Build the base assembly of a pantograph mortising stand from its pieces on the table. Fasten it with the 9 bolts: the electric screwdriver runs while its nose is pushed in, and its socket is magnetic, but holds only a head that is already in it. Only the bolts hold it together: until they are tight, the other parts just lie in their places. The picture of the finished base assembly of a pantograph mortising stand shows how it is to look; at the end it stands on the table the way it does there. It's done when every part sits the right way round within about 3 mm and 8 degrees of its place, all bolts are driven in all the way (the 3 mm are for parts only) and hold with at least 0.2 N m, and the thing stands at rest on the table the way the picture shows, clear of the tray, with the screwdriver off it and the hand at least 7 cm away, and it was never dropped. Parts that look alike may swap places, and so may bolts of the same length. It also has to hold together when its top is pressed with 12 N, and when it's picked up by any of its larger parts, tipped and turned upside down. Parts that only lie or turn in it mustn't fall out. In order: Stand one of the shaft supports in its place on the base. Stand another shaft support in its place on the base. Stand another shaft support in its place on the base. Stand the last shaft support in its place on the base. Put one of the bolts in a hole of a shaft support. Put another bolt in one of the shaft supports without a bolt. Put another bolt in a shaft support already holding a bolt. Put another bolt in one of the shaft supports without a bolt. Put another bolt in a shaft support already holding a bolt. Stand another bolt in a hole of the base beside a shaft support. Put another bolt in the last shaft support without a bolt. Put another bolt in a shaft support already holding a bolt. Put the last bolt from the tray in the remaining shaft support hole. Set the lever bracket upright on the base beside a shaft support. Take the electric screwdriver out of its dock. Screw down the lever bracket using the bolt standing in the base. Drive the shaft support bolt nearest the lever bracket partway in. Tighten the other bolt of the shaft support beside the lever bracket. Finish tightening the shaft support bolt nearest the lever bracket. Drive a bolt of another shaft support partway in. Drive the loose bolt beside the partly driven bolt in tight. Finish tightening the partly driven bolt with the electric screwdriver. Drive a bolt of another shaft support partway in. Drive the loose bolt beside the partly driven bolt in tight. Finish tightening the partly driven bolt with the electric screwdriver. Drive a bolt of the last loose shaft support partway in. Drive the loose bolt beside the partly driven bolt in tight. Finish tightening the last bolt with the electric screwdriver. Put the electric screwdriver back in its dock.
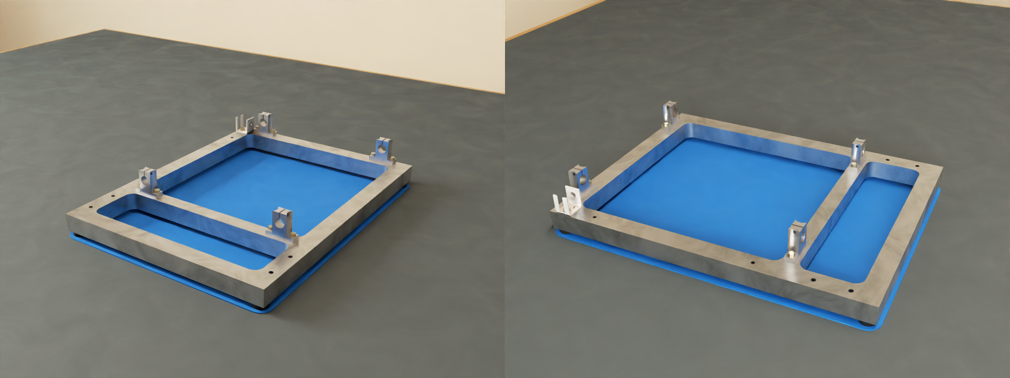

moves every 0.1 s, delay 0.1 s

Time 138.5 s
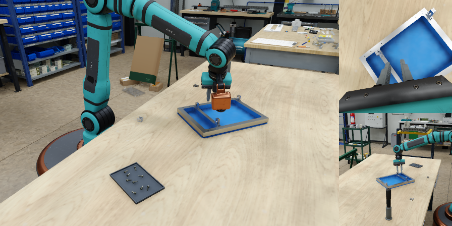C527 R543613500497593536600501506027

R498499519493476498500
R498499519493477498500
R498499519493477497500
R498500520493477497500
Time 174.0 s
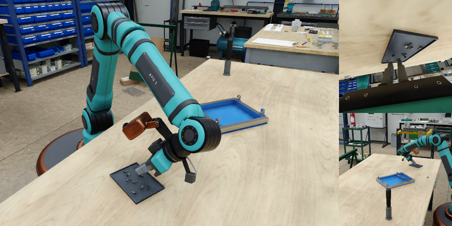C527 R476628402432568528463500407012

R499506502
R500504501
R500501501
hold
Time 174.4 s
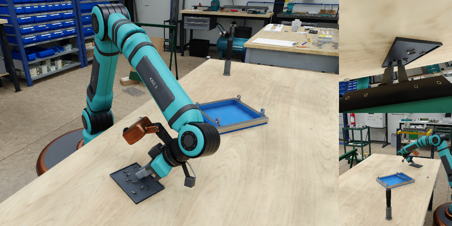C527 R476631402432568528463500407012

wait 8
R500499500
R501499500
hold
hold
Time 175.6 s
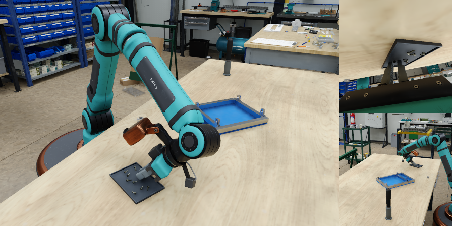C527 R476631402432568528463500407012

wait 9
R499499501500500500488
hold
hold
hold
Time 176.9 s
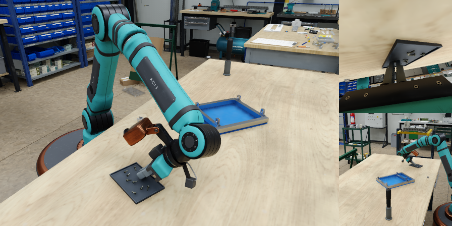C527 R476631402432568528463500407006

hold
R500496501
R500491501
R503483503500499499500
R507476507499496497500
R515473514498491494500
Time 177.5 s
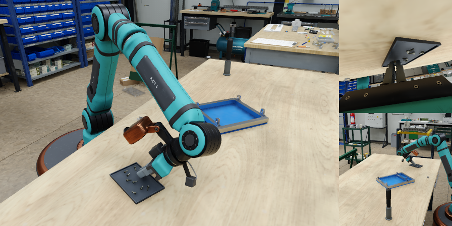C527 R477629402432568527463500407006

R523474521497486492500
R530478526497482490500
R535482528497480489500
R538486529498479487500
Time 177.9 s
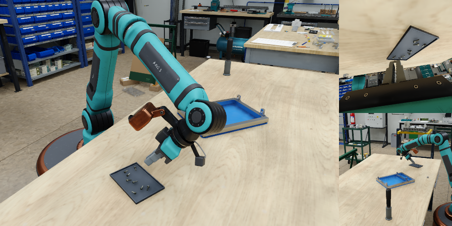C527 R484621408435574515478500402006

R539489530499479487500
R539489529500479486500
R539490529500479487500
R539490529501479487500
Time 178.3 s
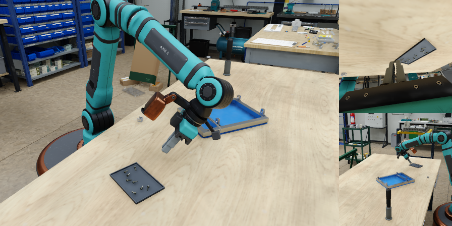C527 R497618417444583500502501400006

R539490530501479487500
R538491530502478486500
R538492530503478487500
R538493529504478487500
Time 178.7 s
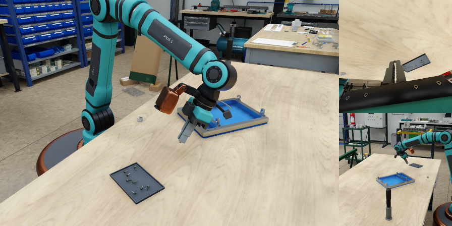C527 R510615426458590489526501403006

R537493529505479488500
R537494529506479488500
R537495529507479488500
R537496529507478488500
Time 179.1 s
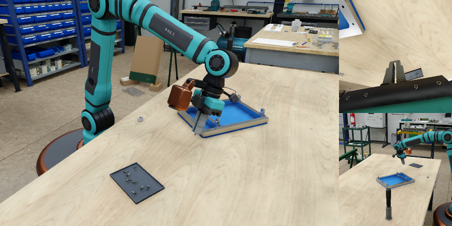C527 R521613434471595486546501411006

R537496528508478489500
R537496528508479489500
R538496528509479490500
R538497529510479491500
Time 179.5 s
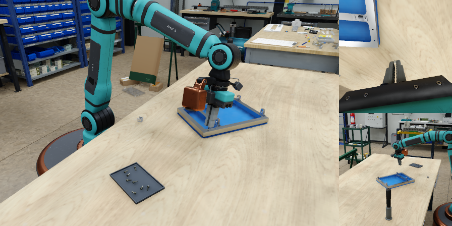C527 R534612444488599490568501427006

R538497529510478491500
R538498529511478492500
R538497528511479492500
R538498528512479493500
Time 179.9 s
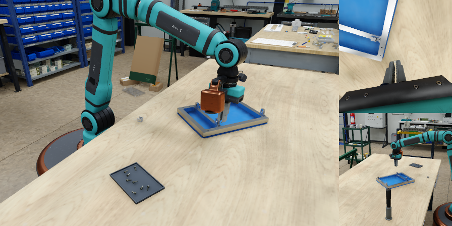C527 R545612452497600498582501443006

R539498528512479494500
R540499529512478495500
R539499529513478496500
R539500530513479496500
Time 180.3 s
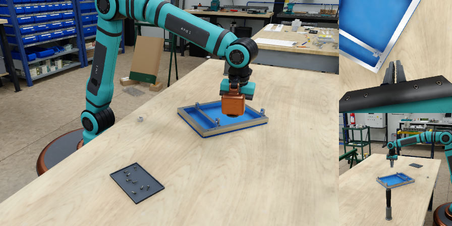C527 R560611462503599513595501468006

R538500530514479497500
R538500530513479498500
R538500529513479499500
R539502529513479500500
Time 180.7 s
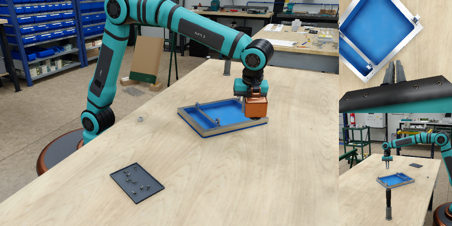C527 R571612470502597526599501488006

R538503529514479500500
R538504529514478501500
R538505529514478502500
R536506527513479502500
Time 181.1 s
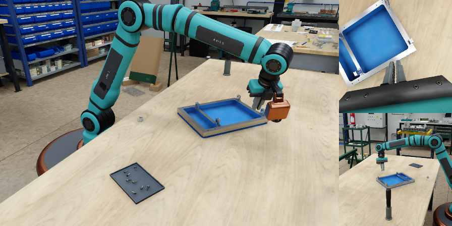C527 R583613480494592539599501513006

R534509526512481503500
R527513521509485503500
R519519515506490502500
R510521509
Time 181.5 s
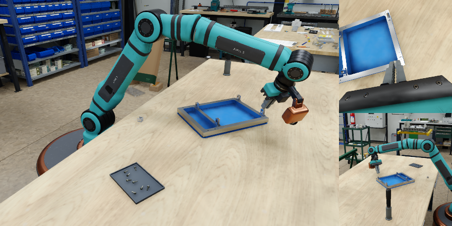C527 R595616488481586548594501535006

R503520504502498500500
R500514501
hold
hold
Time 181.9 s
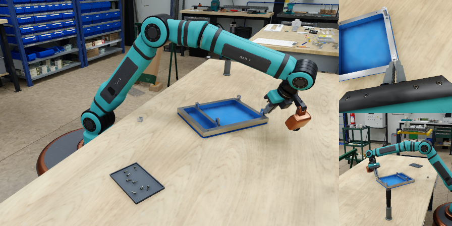C527 R598623490478584550592501539006

hold
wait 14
R499499502
R499500503
hold
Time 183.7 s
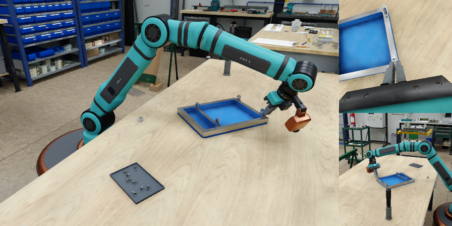C527 R598624490478584550592501539006

R499500502
R499500501
hold
R499500500
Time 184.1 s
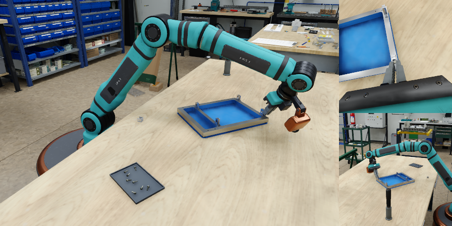C527 R597624490478584550592501539006

R500500500
hold
R500500501
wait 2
R499500500
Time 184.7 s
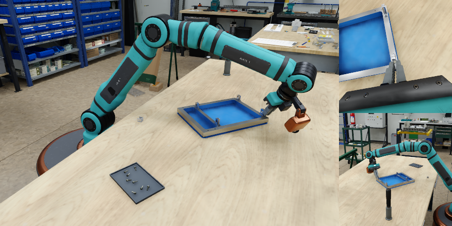C527 R598625490478584550592501539006

hold
R498501499
R498501500
R498502500
R499501500
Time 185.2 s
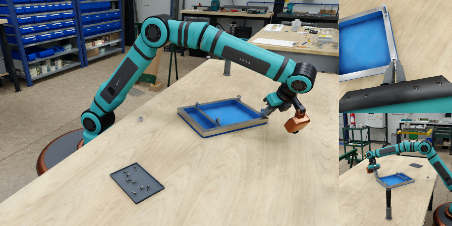C527 R597625490478584550592501539006

hold
hold
R499499501
R499499501
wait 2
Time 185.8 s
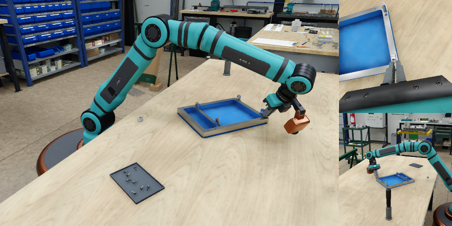C527 R597626490478584550592501539006

R499499500500499500514
R499499500500499500504
hold
hold
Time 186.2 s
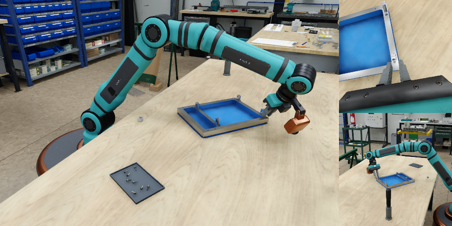C527 R597626490478584550592501540010

hold
hold
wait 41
R500497501
R500493501
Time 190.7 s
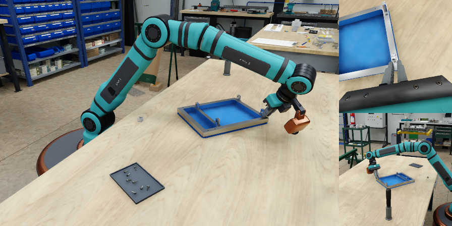C527 R597626490478584550592501540010

R499487500
R497479499499500500500
R491475495497498499500
R481477487494494497500
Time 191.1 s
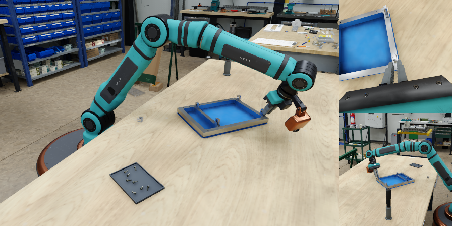C527 R597621489478584549592501540010

R469481479491490495500
R459486471488487493500
R452489467486485492505
R449492465485483491500
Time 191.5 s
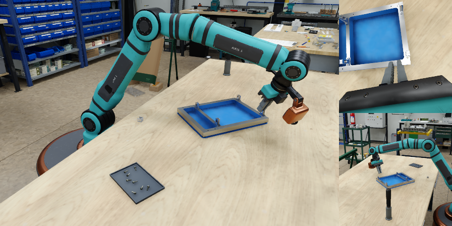C527 R585616481478591536586500551015

R447494464485483490497
R447497463486482490500
R447498462486482489500
R448499462487482488500
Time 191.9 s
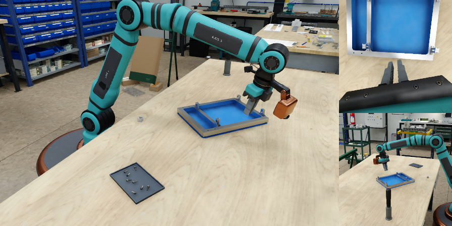C527 R568615469484597518574500567012

R448499461487483487500
R448499463488483487500
R448500463488483487500
R449499464489483486500
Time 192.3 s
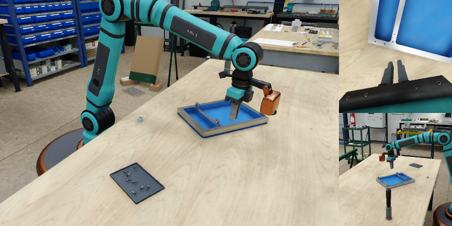C527 R554615458494600505562500578012

R449498464489483485500
R449497465490483485500
R448498466491483484500
R448499465492483484500
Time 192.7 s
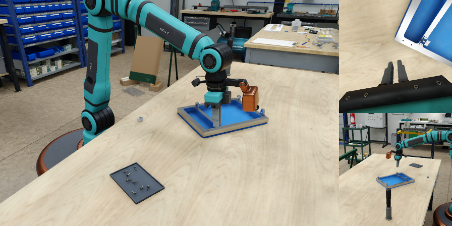C527 R535615445513599494543500590012

R448500464493483484500
R448500463494484484500
R448501463495484484500
R449502464495484483500
